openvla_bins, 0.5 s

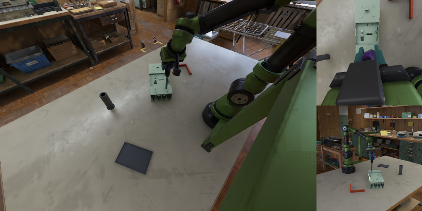R 45 -197 527, -14 10 98, 96 -21 16, 31. Camera 536, 0 -58 -81

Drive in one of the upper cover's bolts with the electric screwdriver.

128 129 128 128 128 128 0
